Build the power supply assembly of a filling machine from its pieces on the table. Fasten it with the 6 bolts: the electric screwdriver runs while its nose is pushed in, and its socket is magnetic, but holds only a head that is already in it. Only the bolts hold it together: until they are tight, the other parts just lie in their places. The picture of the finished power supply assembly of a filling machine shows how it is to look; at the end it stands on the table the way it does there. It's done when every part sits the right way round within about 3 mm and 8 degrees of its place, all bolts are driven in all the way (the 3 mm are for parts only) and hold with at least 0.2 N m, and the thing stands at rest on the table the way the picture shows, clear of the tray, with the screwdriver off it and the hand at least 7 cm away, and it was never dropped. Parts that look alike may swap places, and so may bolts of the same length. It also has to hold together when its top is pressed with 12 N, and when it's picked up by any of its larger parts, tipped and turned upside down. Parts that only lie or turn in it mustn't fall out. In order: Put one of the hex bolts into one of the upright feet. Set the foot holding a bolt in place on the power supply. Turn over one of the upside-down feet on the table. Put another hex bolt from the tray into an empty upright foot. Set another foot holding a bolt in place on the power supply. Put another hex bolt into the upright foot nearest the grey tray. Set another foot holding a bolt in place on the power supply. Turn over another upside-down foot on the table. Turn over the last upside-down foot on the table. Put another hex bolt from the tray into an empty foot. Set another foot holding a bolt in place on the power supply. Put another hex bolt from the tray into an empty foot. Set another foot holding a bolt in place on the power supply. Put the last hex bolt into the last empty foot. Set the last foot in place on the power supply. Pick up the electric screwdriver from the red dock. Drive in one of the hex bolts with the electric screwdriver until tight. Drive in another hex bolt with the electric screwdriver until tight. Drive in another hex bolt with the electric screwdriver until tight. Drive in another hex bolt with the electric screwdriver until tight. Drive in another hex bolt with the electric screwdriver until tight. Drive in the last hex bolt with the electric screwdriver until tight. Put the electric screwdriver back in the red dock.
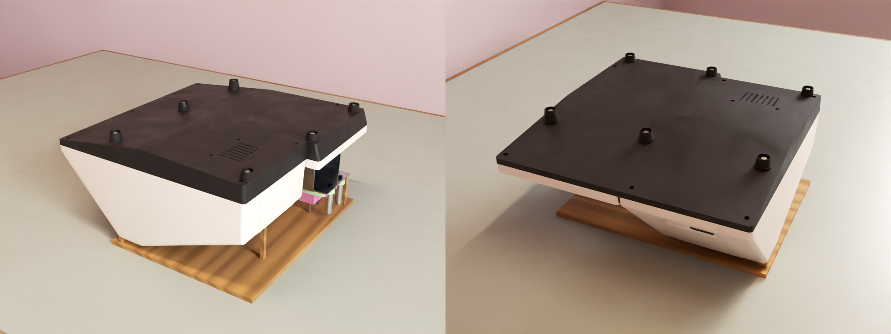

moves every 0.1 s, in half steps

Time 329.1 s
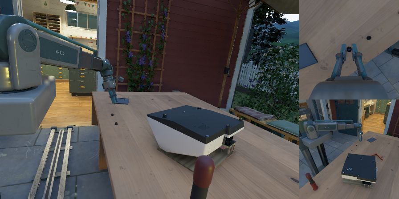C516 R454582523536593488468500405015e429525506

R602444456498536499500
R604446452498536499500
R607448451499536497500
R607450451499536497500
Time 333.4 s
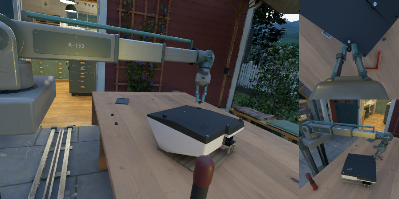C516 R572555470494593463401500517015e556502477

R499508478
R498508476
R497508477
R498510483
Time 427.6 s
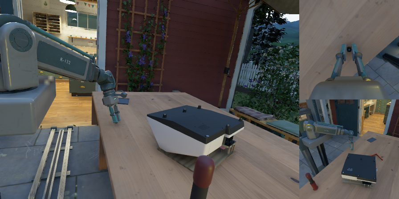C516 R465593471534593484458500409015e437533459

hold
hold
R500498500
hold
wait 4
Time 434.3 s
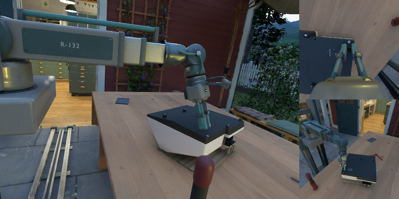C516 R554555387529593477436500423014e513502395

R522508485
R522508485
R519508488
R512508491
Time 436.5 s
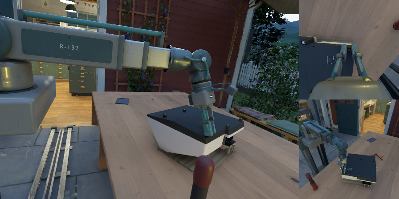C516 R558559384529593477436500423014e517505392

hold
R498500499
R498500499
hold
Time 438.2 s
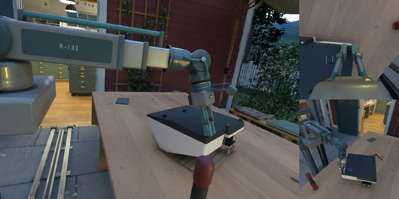C516 R557559383529593477436501423014e516505392

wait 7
R498500499
R500500500
R502500501
R503500502
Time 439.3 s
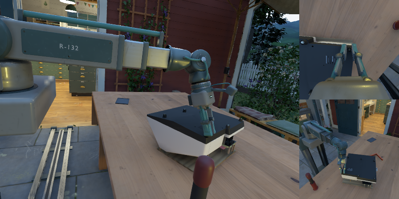C516 R557559383529593477436501423014e516505392

hold
R501502503
R502504501
R500504500
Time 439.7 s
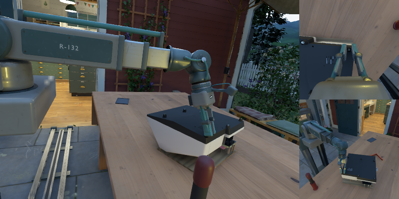C516 R557559384529593477436500423014e516505392

hold
R500502500
hold
hold
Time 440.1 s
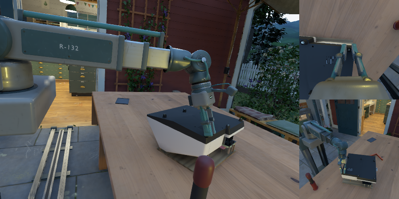C516 R557559384529593477436500423014e517505392

hold
hold
hold
hold
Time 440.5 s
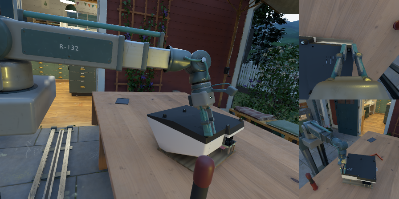C516 R557559384529593476436500423014e516505392

R502502501500500500514
R502500501500500500510
hold
R500500500
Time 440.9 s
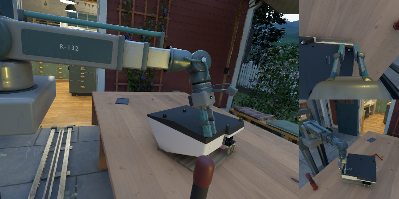C516 R558559384529593476436500423025e517505392

hold
R500496500
R499490502
R495478504
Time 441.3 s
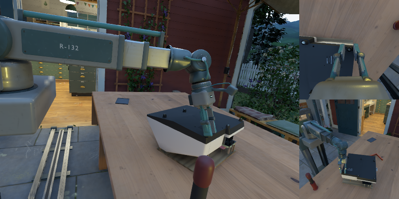C516 R557558384529593476436500423025e517505392

R492468507
R490464508
R490464508
R492472507
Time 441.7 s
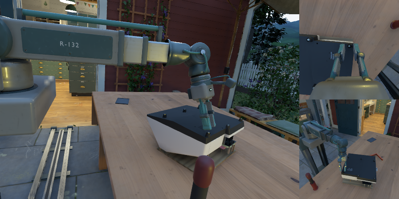C516 R556553385529593477436500423025e515501393

R493480505
hold
hold
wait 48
R500498500500500500536
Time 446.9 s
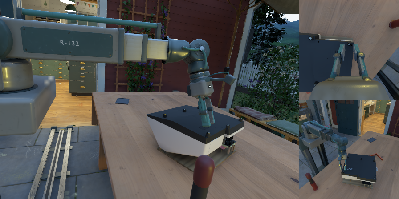C516 R555551386529593476436500423025e514499394

R499488497
R496478491501502503500
R492466479504504505500
R485458461505506507500
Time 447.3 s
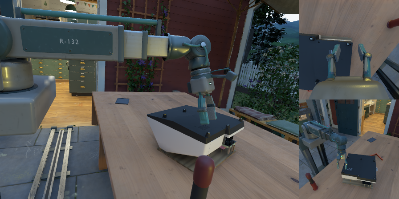C516 R554548384527593477435500424059e515496393

R479454437508508510500
R472454414510510511500
R467454397512512512500
R462456390511512513500
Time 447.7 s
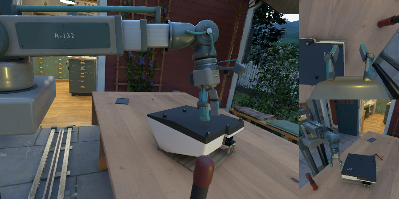C516 R550540371521596481431501427061e514489381

R458458385513512514500
R455462383513514514500
R454466380514514513500
R453470378514514513500
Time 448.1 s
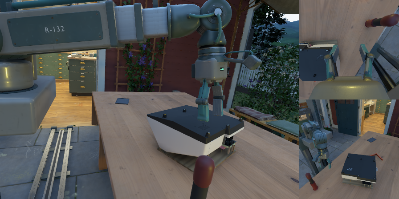C516 R544535355514598486427501432061e512483364

R454476376514512513500
R455480379512512512500
R459488388512512512500
R462492399510510511500
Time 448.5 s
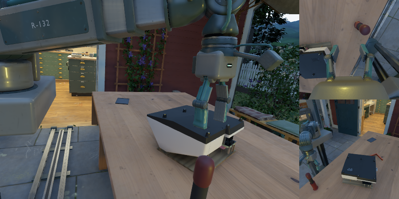C516 R536531334506600494422501437061e509479345

R468500412508510510500
R474508425507508508500
R482518443508506507500
R486524460506504506500
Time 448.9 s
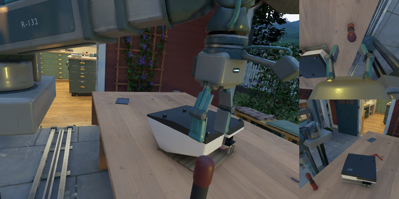C516 R532533322502600498419500441061e508480332

R492522474
R495518488
R499510495500502500500
R499504497500502500500
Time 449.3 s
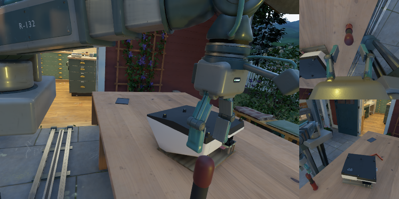C516 R531535320500600500419500442061e508482329

hold
R500500500
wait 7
R500504500
R501516498
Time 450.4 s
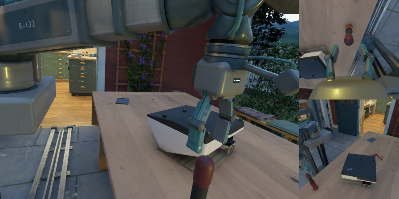C516 R531535320500600500419500442061e508482329

R501532498
R504550498
R502564497
R502572497
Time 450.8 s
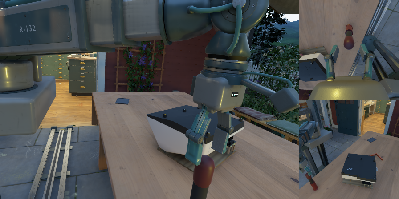C516 R532542319500600500419500442061e509488328

R501572498
R500564500
R499556502
R499546502
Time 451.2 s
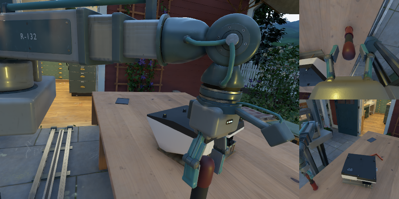C516 R532552319500600500419500442061e509497328

R499534502
R500524500
R500514500
hold
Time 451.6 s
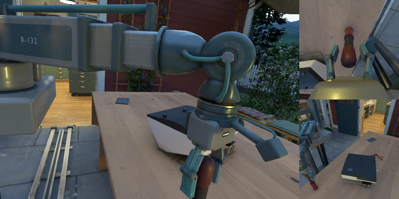C516 R532557319500600500419500442061e508500329

hold
R500502500500500500460
R500502500500500500460
R500500500500500500460
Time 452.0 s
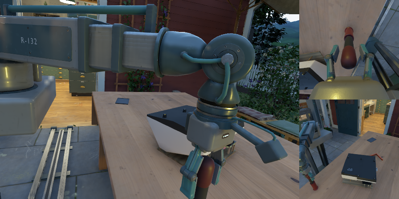C516 R532558319500600500419500442054e508501329

R500500500500500500460
R500500500500500500469
hold
hold
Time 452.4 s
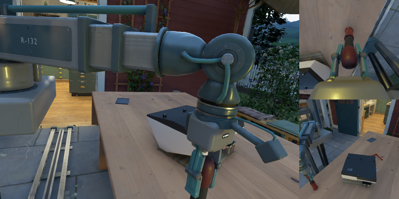C516 R532558319500600500419500442034e508501329

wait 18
R500498500
R501490498
R501476498
R500456500
R500434500
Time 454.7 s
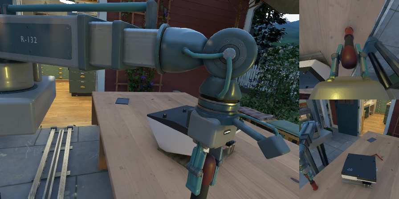C516 R532555319500600500419500442034e509499328

R502410501
R503392502
R499378509
R497378521
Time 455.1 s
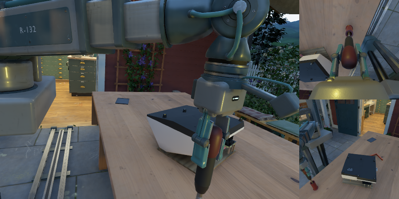C516 R532542319500600500419500442034e509486329

R495396553
R492422586
R489446614
R486460626
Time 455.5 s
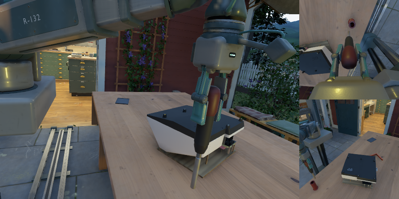C516 R531525330500600499419500442034e508474338

R485466633
R487470634
R486470635
R484472634
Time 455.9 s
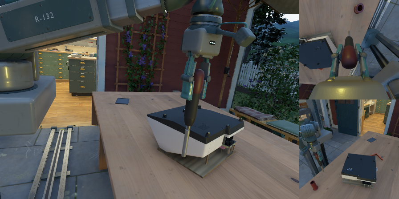C516 R529520351500600499419500442034e505470355

R482474633
R482474633
R482474633
R483474632
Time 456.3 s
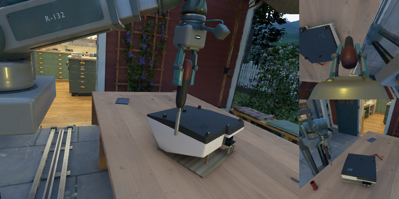C516 R527516372500600499419500442034e503467372

R483472632
R483474632
R484474630
R486476631
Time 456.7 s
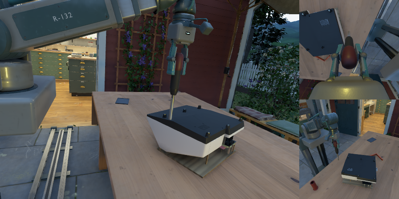C516 R524513393500600499419500442034e501464389

R487478625
R488482616
R492486602
R492492588
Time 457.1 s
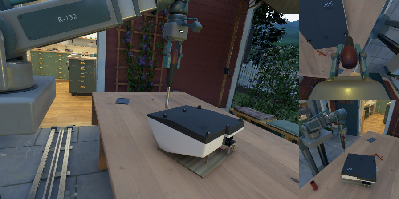C516 R522510412500600499419500442034e500461404

R495500569
R495508553
R497512533
R499512518
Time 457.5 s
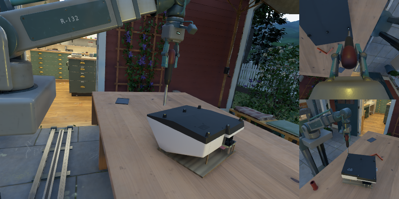C516 R521510421500600499419500442034e500462412

R500508507
hold
hold
hold
hold
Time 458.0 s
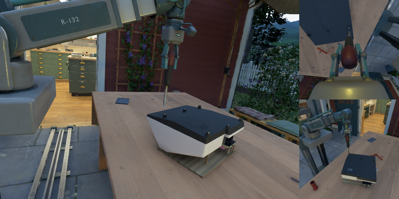C516 R521512422500600500419500442034e500463413

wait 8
R498502499
R499510497
R501518494498500499500
R502522492497500498500
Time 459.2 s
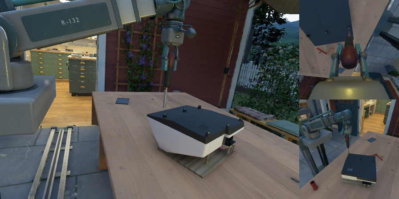C516 R521514422500600499419500442034e500464413

R502522492
R501520494497500498500
R502518497497500498500
R501514498497500498500
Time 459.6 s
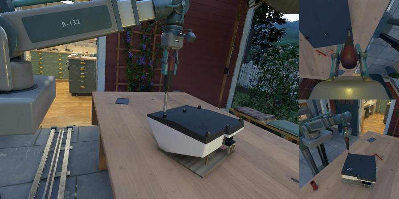C516 R522517421501600497419500442034e499467413

R500510500
R500506500
hold
hold
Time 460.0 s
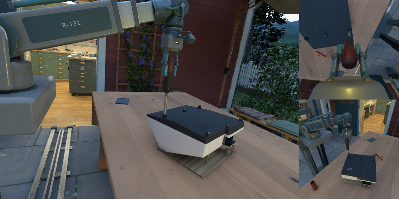C516 R522519421502600497419500442034e499469413

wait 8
R501498498
R503498499
hold
hold
R500498500
hold
hold
hold
hold
hold
R500502500
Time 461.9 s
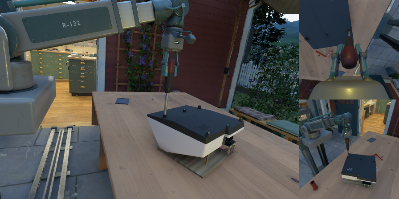C516 R522519421502600497419500442034e500469413

R500504500
R500506500
R500508500
R500508500
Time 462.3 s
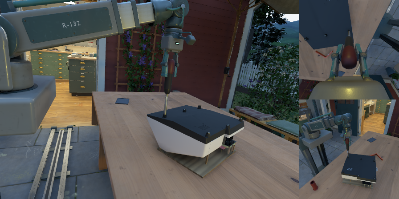C516 R522519421502600497419500442034e500469413

hold
hold
hold
hold
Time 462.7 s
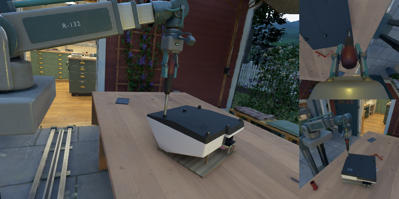C516 R522520421502600496419499442034e500470413

R500504500
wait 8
R500504500
R502506497
R503506495503500502500
R504508493
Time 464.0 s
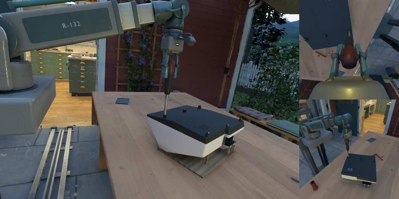C516 R522520420501600497419500442034e500470413

R504506493503500502500
R503506495503500502500
R503506495
R504508498
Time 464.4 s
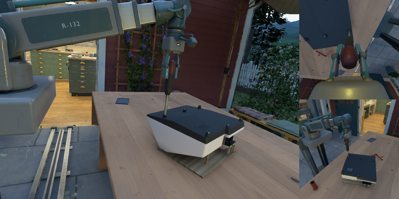C516 R523520419500600499418500442034e501470411

hold
hold
R500506500
hold
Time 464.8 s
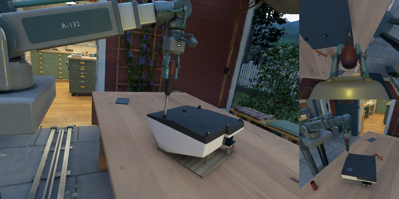C516 R523521419500600499418500442034e501470411

R500508500
hold
hold
hold
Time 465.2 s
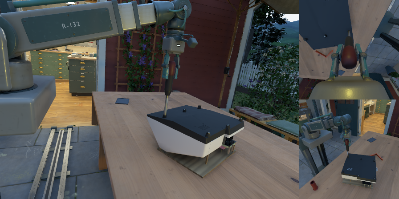C516 R523521419500600499419500442034e501471411

hold
hold
R500508500
hold
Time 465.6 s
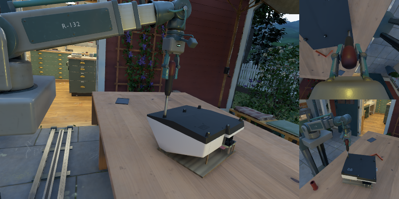C516 R523521419500600499419500442034e501471411

hold
hold
hold
R500508500
